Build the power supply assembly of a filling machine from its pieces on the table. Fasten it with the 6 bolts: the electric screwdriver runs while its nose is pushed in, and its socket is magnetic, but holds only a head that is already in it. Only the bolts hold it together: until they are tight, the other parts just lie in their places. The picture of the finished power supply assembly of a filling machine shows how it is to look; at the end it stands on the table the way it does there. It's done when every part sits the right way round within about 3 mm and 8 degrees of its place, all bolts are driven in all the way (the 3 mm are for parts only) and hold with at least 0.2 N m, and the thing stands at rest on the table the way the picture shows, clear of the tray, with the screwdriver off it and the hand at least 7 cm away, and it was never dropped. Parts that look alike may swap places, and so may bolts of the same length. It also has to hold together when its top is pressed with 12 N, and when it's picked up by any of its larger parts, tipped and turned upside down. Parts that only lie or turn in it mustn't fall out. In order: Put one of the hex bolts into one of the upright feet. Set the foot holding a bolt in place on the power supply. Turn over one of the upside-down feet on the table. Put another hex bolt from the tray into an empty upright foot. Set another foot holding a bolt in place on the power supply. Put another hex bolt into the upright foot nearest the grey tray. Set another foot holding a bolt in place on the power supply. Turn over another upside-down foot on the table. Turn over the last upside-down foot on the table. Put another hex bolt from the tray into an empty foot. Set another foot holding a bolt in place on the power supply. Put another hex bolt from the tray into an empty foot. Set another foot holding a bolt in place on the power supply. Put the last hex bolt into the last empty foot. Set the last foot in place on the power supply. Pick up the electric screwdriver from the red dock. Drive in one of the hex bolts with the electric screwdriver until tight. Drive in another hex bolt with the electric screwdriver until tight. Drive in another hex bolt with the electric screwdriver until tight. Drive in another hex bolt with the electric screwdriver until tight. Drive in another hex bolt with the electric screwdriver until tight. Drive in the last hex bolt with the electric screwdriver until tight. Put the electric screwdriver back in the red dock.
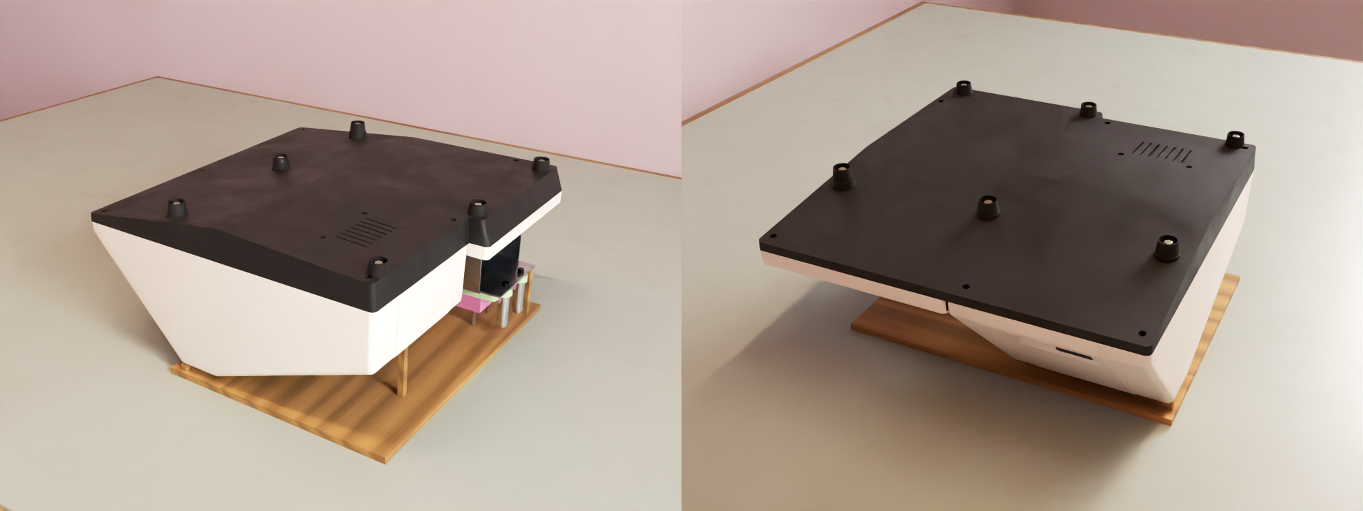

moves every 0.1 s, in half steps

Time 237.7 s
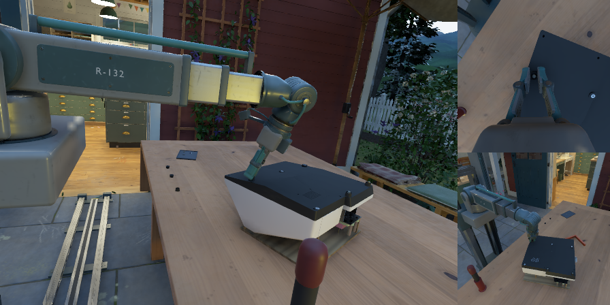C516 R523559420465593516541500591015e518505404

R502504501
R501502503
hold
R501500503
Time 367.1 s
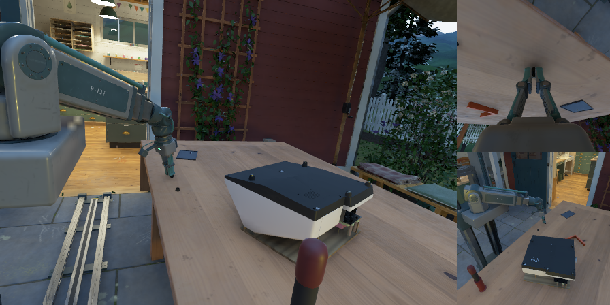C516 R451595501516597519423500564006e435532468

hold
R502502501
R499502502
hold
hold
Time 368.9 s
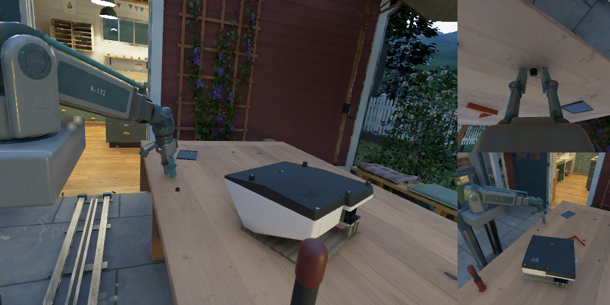C516 R452595501514597518423500564026e436533468

R502500501483500513500
R502502504478500517500
R502502504474500522500
R502502504469500526500
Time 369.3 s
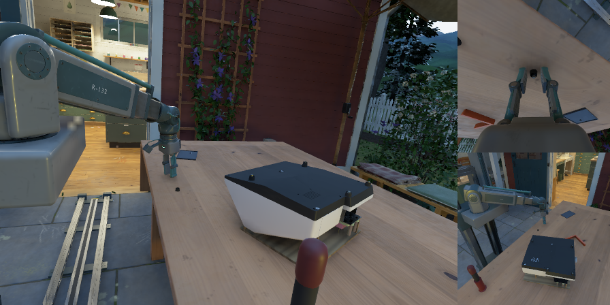C516 R452595502505600506423500564026e440532474

R504502505465500528500
R504502505465500528500
R502502504468500527500
R503502502471500525500
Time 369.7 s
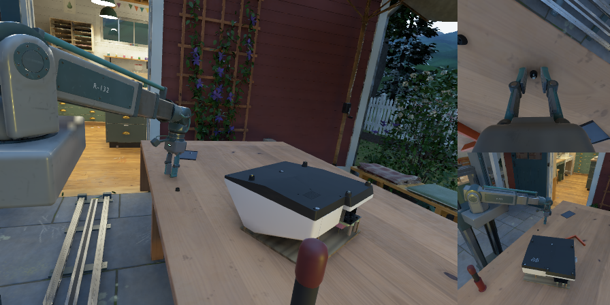C516 R452596502490599488423500564026e448533486

R502500501474500522500
R502500504478500517500
R501500503481500517500
R501502503483500513500
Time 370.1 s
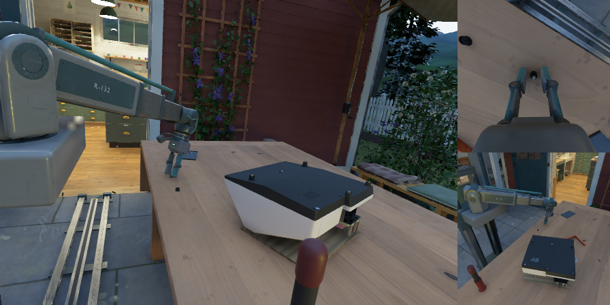C516 R453596503480595477423499564026e454535493

R502502501487500511500
R502502501490500508500
hold
R502502501496500502500
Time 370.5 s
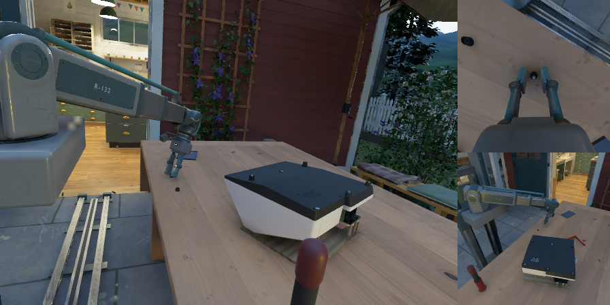C516 R453596503476593472423499564026e457537497

hold
hold
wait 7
R500500500500500500485
hold
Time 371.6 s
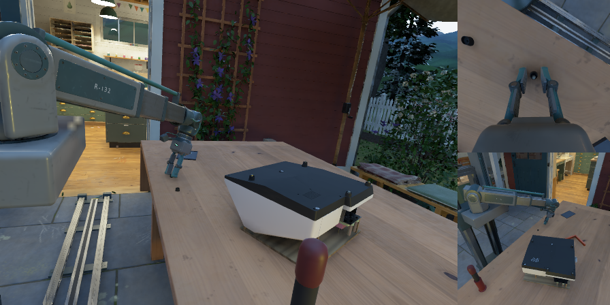C516 R453596503476593471423500564026e457537497

hold
hold
hold
hold
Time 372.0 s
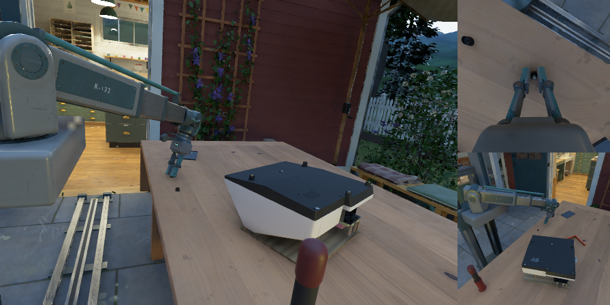C516 R453596503476593471423500564015e457537497

R500498500500500500495
R498490499
R498480499
R500476500
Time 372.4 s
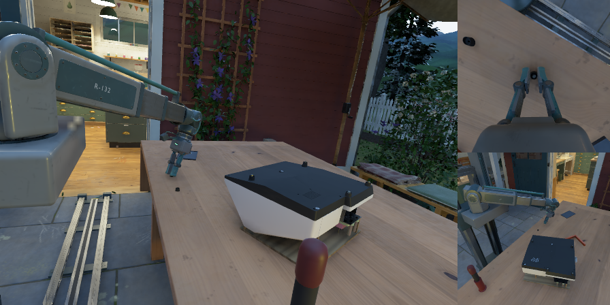C516 R453595503476593471423500564015e457536497

R500480500
R502486501
hold
hold
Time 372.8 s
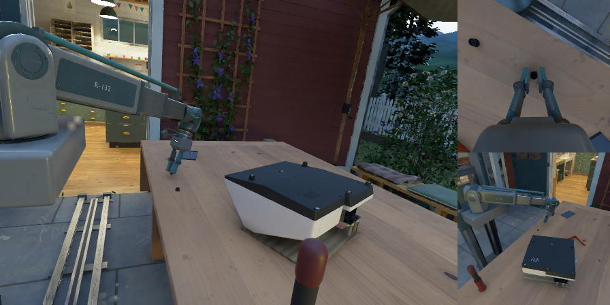C516 R453592503476593471423500564015e457534497

R501500498
hold
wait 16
R500496500500498500500
R501486498500496500500
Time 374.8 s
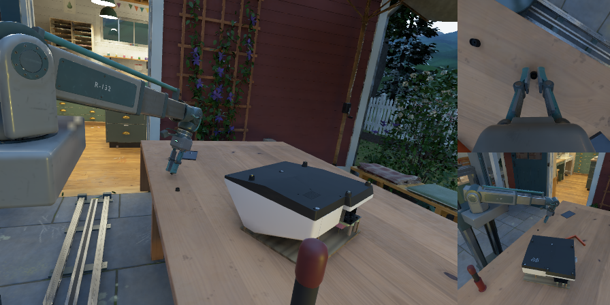C516 R453592503476593471423500563014e457534497

R507476495500492500500
R520464489500486500500
R535454479500480500500
R550442469499474502500
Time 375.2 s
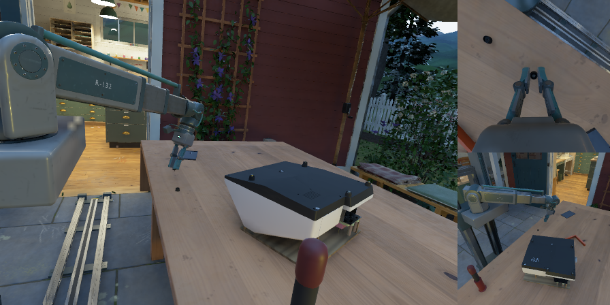C516 R456587501478593470419500558015e459530496

R563434460499470502500
R574432453497466501500
R581432448498464499500
R585436445498462499500
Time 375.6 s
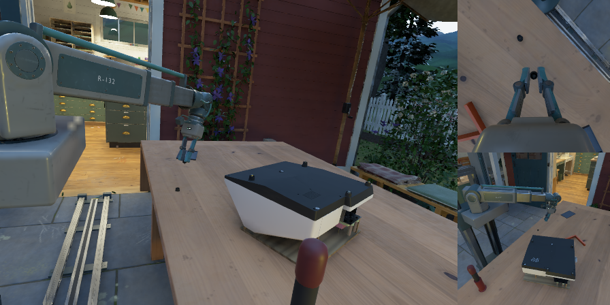C516 R468576493484592466409499541014e465521492

R590436446498462499500
R593440443498460499500
R597440441498460499500
R596444438498462499500
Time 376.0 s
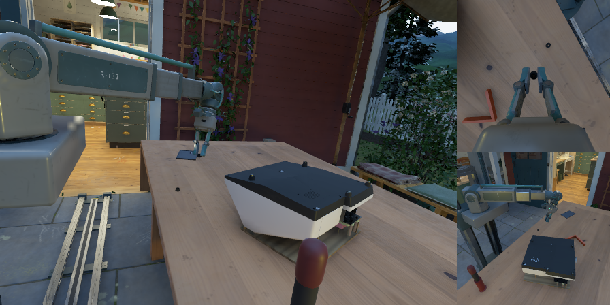C516 R483566484491592463402499521015e474512486

R598444439498462499500
R601448438498462499500
R602450441498462499500
R600452440498462499500
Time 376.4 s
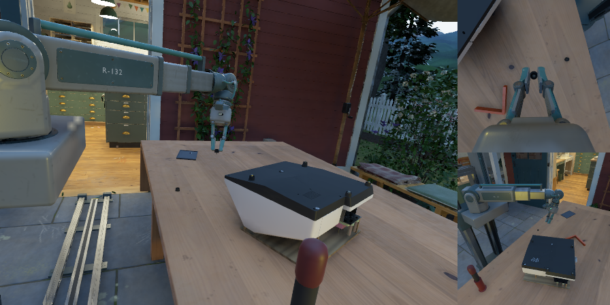C516 R499558475499592462400499500015e483505478

R598456439500460500500
R598460439500460500500
R601464438501460498500
R604466438501462498500
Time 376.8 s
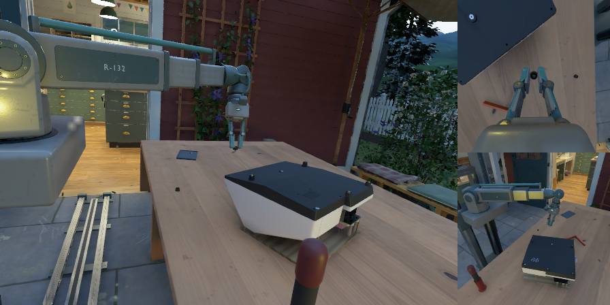C516 R514551465507593463402499479015e492500470

R608470438499462497500
R609478436498462499500
R607490440500464500500
R601498443500466500500
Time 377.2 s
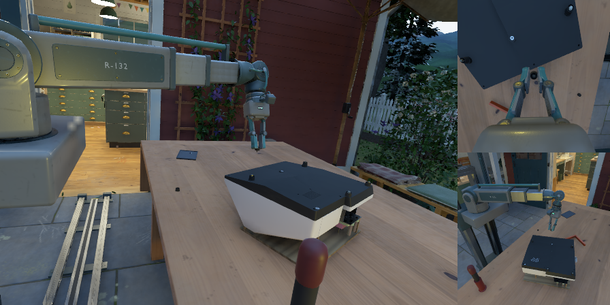C516 R531548456514593465408499460015e503496460

R589506447501470498500
R573514455501472498500
R556522463501476498500
R538528474500482500500
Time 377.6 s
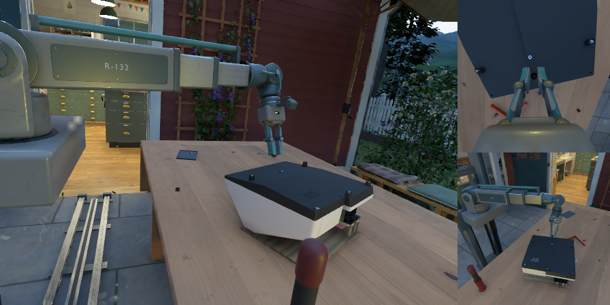C516 R542550449519593468415500448014e511498452

R526528483500486500500
R515524490500490500500
R507516495
hold
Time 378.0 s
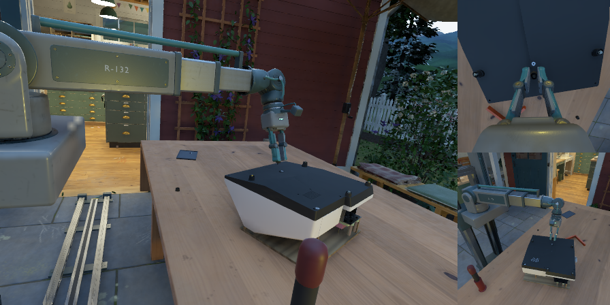C516 R545554447521593469418500442014e513501450

hold
R500502500
hold
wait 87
R503502495
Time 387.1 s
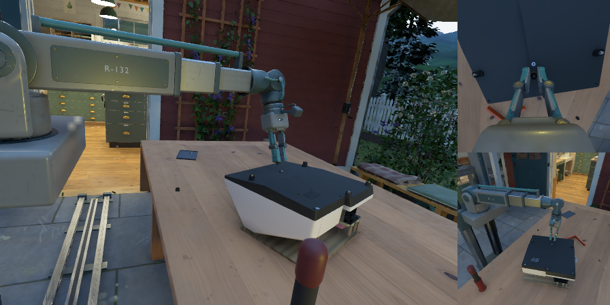C516 R545554447521593469418500442015e513501450

R510506487
R514508480
R515510479
R513510482
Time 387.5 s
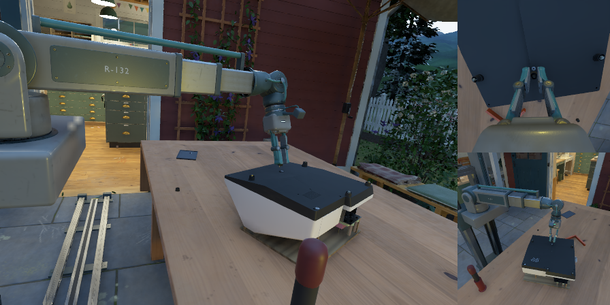C516 R547556444521593469418500442014e515502448

R510510487
R507508492
R505508496
hold
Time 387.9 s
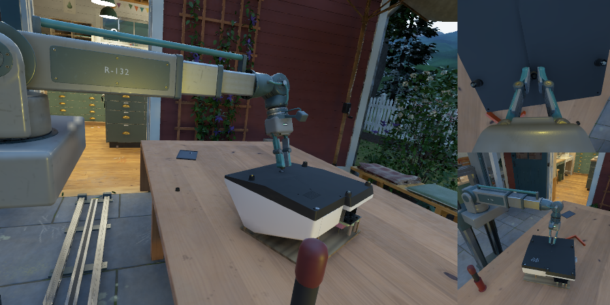C516 R548557443521593469418500442014e516504446

hold
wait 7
R500502500
R500506500
R500508500
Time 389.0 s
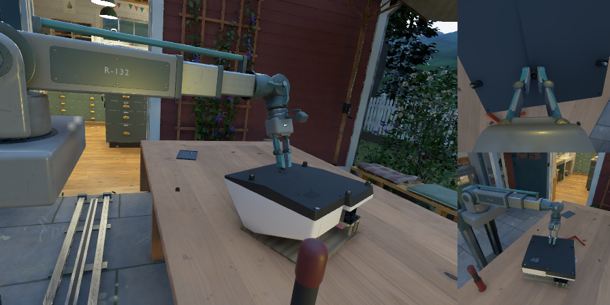C516 R548558443521593469418500442015e516504446

R500508500
R500506500
hold
hold
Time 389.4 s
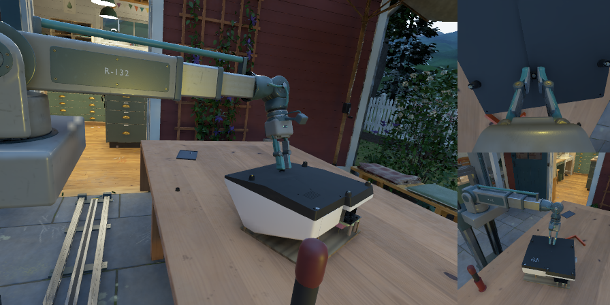C516 R548559443521593469418500442015e516505446

R498502499
hold
R497502498
hold
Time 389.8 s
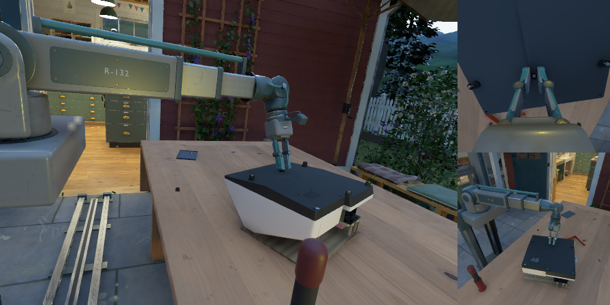C516 R548559443521593469418500442015e516505446

hold
R498500499
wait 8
R500500500
R502500501
hold
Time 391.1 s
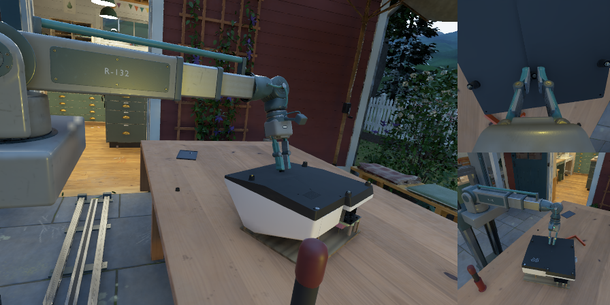C516 R548559443522593470418500442015e515505446

R503502502
hold
R502504501
hold
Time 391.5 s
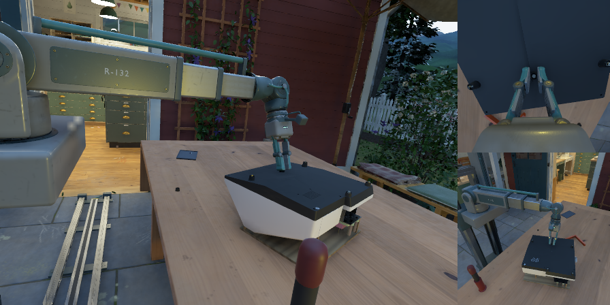C516 R549559443521593469418500442015e516506446

hold
hold
hold
hold
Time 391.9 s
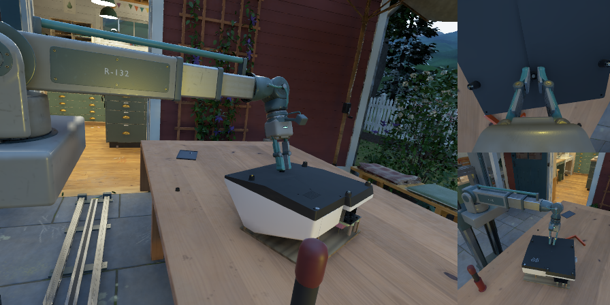C516 R549559443522593469418500442014e516506446

hold
hold
hold
hold
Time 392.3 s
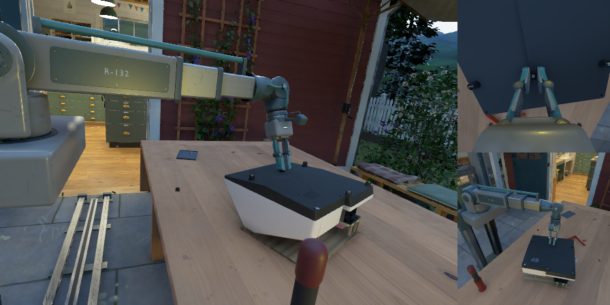C516 R549559443522593469418500442014e516506446

R500502500500500500514
R500502500500500500510
hold
hold
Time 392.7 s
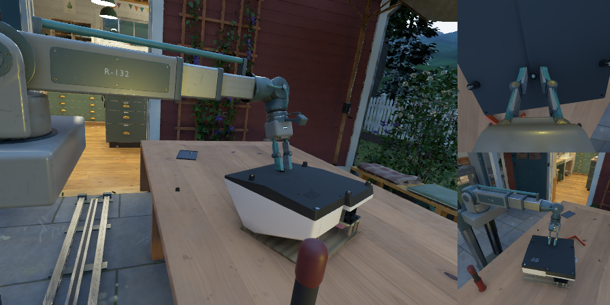C516 R549560443522593469418500442025e516506446

hold
R499494502
R499488502
R497478505
R493468508
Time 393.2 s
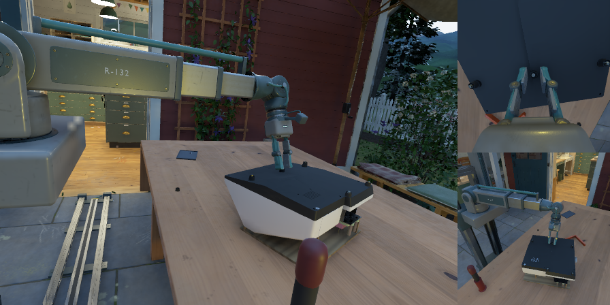C516 R548558443522593469418500442025e516505447

R492462509
R492464509
R495472509
R496482507
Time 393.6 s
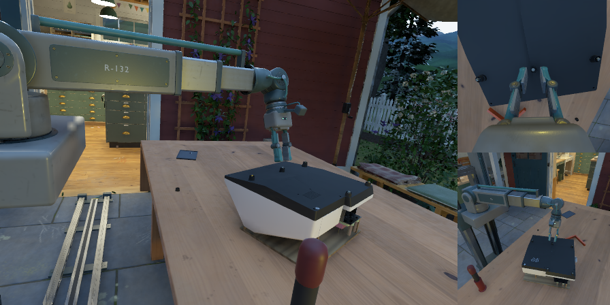C516 R547553444522593469418500442025e515500448

hold
R499494502
hold
hold
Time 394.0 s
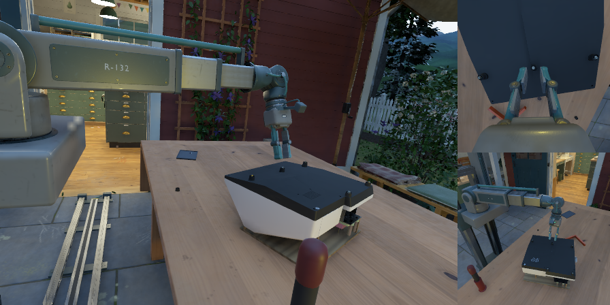C516 R547551445522593469418500442025e514499448

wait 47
R500498500500498500487
R499490502500496500500
R493480508498492499500
R485472521497486498500
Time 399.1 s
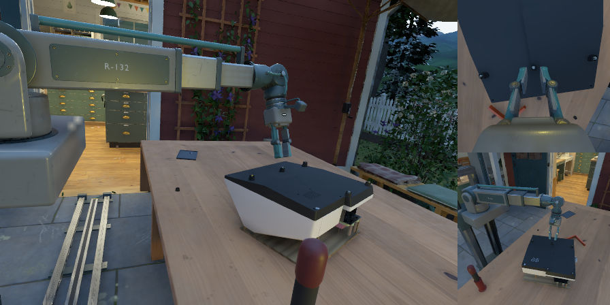C516 R547550445522593470420500441025e514498448

R474470536496482495500
R461474556494476494500
R448482569494470494500
R437490584492466493500
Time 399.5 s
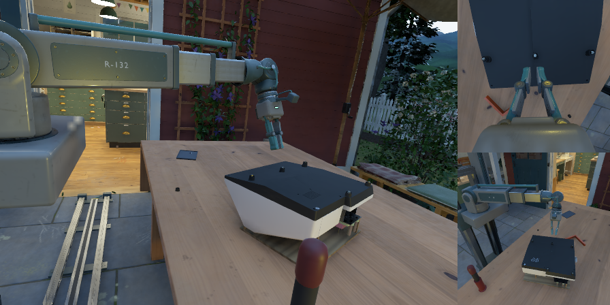C516 R542546453528591470427500431012e506495454

R432498592493464492500
R432504597493462492500
R432508597494462490500
R434512598494462490500
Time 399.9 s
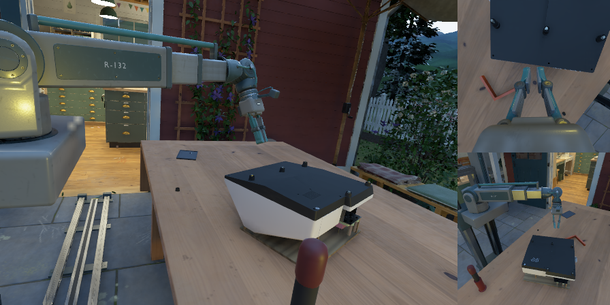C516 R531546467538588473442500418012e492496465

R434516598494462490500
R433516600496462491500
R431518599496462491500
R433518600496462491500
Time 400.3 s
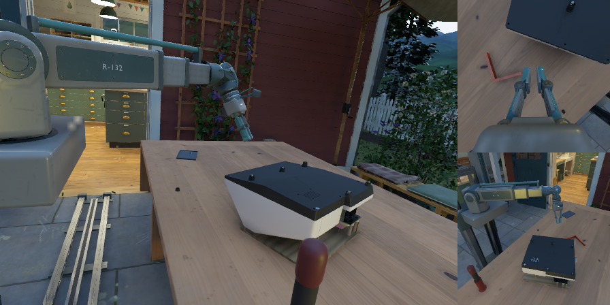C516 R521548483548585479460500408012e479500475

R433522602497462489500
R433522600497462489500
R431524599499460490500
R429526598499460490500
